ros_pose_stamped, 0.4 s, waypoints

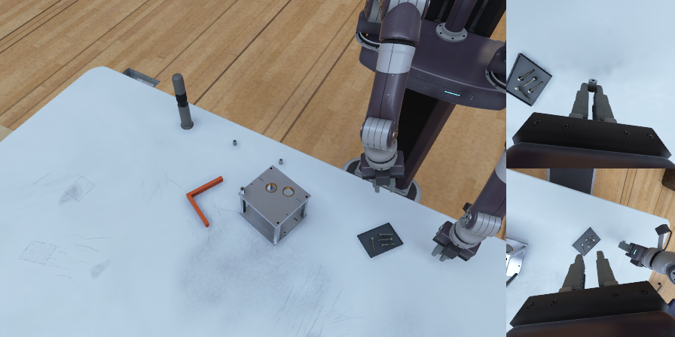R 480 9 1009, -17 26 -95, -34 89 30, 24. L 476 224 817, -4 -7 -100, 14 99 -7, 14. Base. Camera 1125 -5 1863, -50 -29 -81, -50 87 0
right_pose: {position: {x: 0.4804, y: 0.0094, z: 1.0090}, orientation: {x: 0.184, y: -0.970, z: -0.144, w: 0.059}}
right_gripper: {position: 0.0244}
left_pose: {position: {x: 0.4760, y: 0.2243, z: 0.8169}, orientation: {x: -0.073, y: -0.997, z: 0.035, w: 0.018}}
left_gripper: {position: 0.0135}
base: {forward: 0.0000, left: 0.0000, turn_left: 0.000}

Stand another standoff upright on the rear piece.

right_pose: {position: {x: 0.4439, y: -0.0245, z: 1.0252}, orientation: {x: 0.096, y: -0.947, z: -0.306, w: 0.026}}
left_pose: {position: {x: 0.4610, y: 0.1675, z: 0.8713}, orientation: {x: 0.172, y: -0.973, z: 0.131, w: 0.076}}
left_gripper: {position: 0.0081}
